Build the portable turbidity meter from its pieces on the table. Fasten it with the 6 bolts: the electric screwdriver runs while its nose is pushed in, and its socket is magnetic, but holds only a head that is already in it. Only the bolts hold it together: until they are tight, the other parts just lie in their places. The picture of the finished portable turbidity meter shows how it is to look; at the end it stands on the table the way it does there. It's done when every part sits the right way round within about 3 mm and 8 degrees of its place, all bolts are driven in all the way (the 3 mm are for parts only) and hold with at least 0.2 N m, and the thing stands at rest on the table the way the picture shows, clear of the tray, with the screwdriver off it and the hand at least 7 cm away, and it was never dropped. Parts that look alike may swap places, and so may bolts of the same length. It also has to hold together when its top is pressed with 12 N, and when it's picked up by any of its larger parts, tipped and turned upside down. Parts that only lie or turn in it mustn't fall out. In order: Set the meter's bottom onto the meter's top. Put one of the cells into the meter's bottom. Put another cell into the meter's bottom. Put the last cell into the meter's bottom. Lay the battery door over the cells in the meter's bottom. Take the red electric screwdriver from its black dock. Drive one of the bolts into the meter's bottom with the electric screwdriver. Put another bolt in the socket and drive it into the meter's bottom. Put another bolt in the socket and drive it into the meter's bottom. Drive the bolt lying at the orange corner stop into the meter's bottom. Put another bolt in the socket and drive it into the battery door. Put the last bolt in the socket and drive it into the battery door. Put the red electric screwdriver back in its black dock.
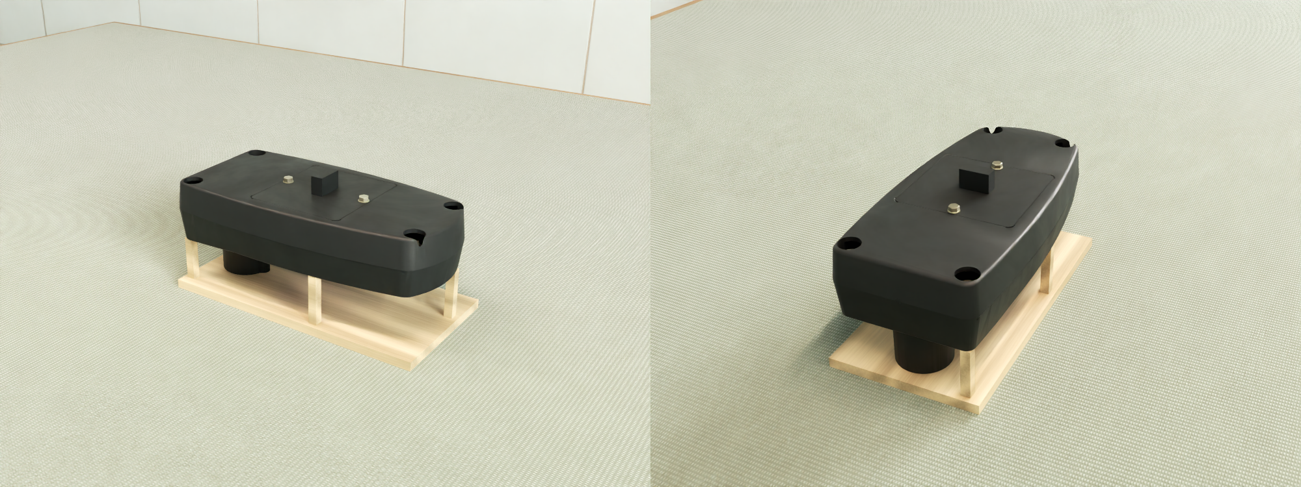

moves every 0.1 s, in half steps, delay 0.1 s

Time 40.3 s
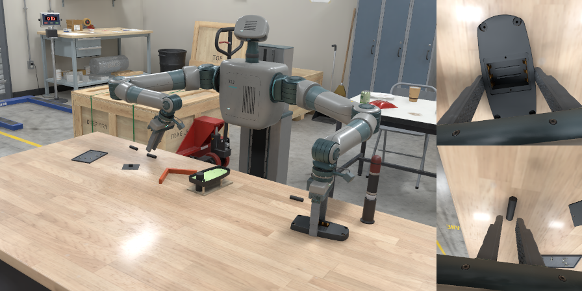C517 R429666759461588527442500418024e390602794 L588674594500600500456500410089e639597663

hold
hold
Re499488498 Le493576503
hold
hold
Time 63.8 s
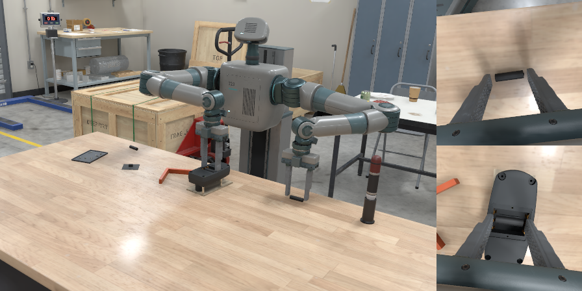C517 R499656679501600498577498437058e435584736 L581672652499600500585500447064e662599679

hold
hold
hold
hold
hold
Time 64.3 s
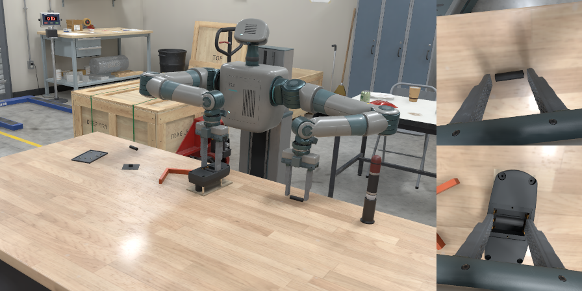C517 R499656679501600498577498437058e435586736 L581672652499600500585501447064e662601679

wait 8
L501498502500500500480
R501482502
R501454502
R490434514500510500500
R473430531500526500500
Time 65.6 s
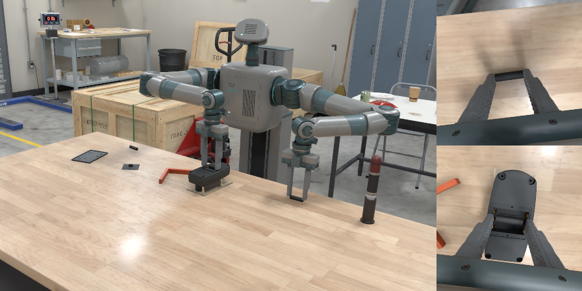C517 R499652679501600498577498436058e435583737 L581672652499600500585501447051e662601679

R458444548500540500500 L499498503500500500493
R451464557500548500500 L499498503500500500504
R448482560502550499500
R448494560502550499500
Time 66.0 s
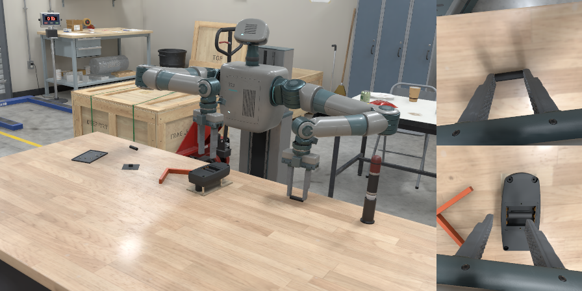C517 R493644686500600498562498421058e427577743 L581672652499600500585501447051e662601679

R448502560502550499500
R448504560502550499504
R448506560502550499500
R448506560502550499497
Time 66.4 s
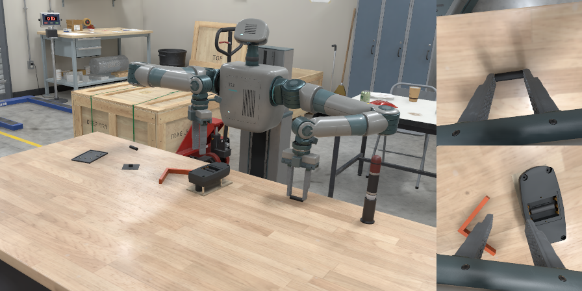C517 R483644697500600498533498406062e417577751 L581672652499600500585501447051e662601679

R448506560502550499500
R448504560500550500500
R448504560500550500500
R448504560500550500500
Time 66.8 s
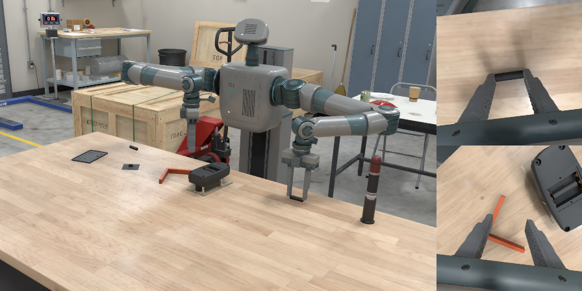C517 R476645705500600498509498400059e409577761 L581672652499600500585501447051e662601679

R448506560502550499500
R448506560502550499504
R448506560502550499500
R448504560502550499500
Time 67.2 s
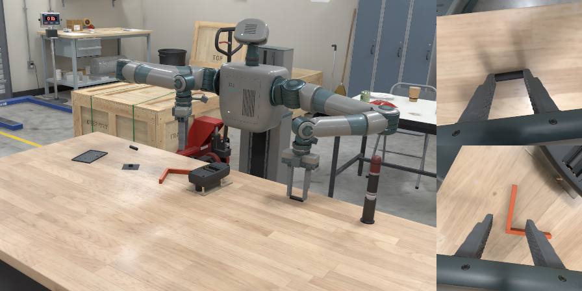C517 R468647714500600499480499402063e402577771 L581672652499600500585501447051e662601679

R448504560500550500497
R448506560500550500500
R448506560500552500500
R448506560502552499500
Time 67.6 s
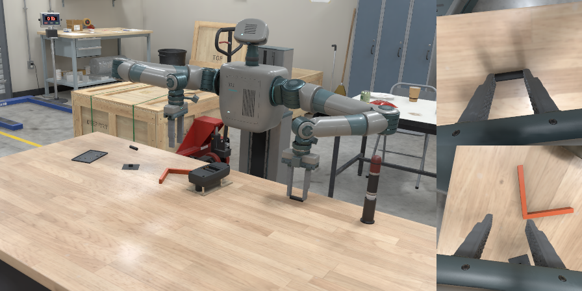C517 R459648724500600499453499412060e395578783 L581672652499600500585501447051e662601679

R448506560502550499500
R448506560502550499500
R448506560500550500504
R448504560500550500500
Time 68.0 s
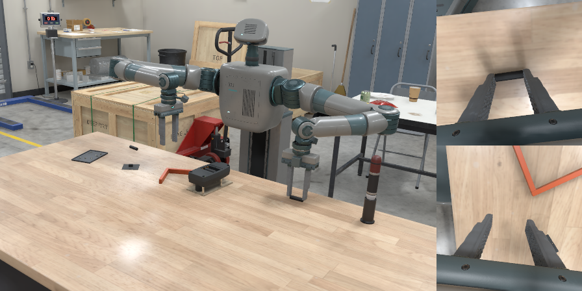C517 R451649733500600499430499429060e390579795 L581672652499600500585501447051e662601679

R448504560500550500497
R448506560502550499500
R448506560502550499500
R448506560502550499500
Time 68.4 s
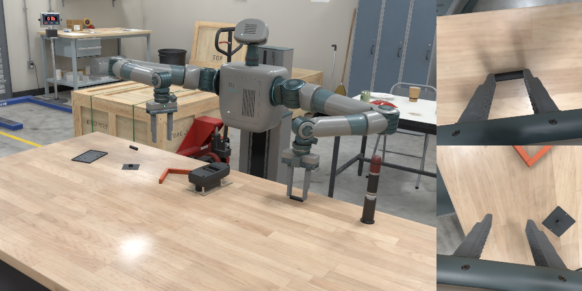C517 R442650743500600499413500452061e386581809 L581672652499600500585501447051e662601679

R448506560500550500500
R448506560500550500500
R450506560500550500504
R450506560500550500500
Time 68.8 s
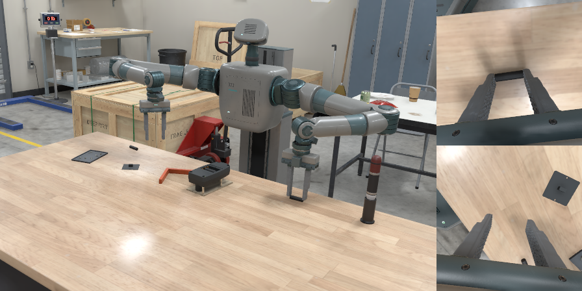C517 R434651752500600499402500478061e384584824 L581672652499600500585501447051e662601679

R449506558502550499500
R448506560503550501500
R448506560503550501500
R448504560501550502500
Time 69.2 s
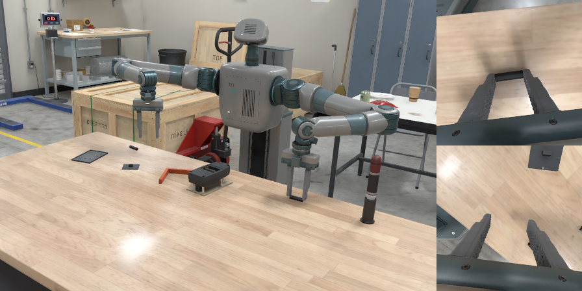C517 R425652762500600500400500507065e385586838 L581672652499600500585501447051e662601679

R448504560500552500503
R449504558500552500500
R449508558500550500496
R449510558501550502500
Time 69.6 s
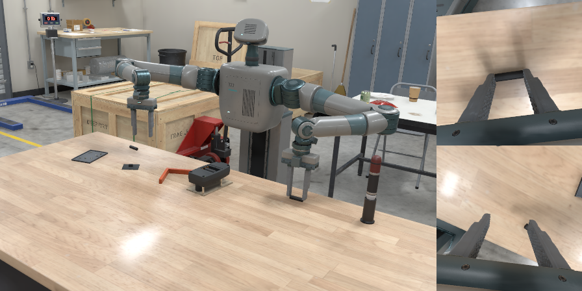C517 R417653771500600500407500536068e387589853 L581672652499600500585501447051e662601679

R448512560501550502500
R450514560501550502500
R457524550500542500500
R472538534500528500500
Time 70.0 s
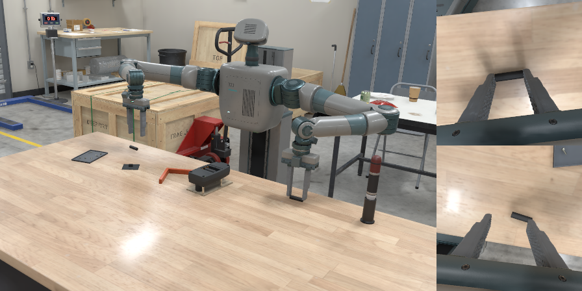C517 R408655781500600500420500560064e391591865 L580672652499600500585501447051e662601679

R486536518
R495524508
R499510503501502502500
hold
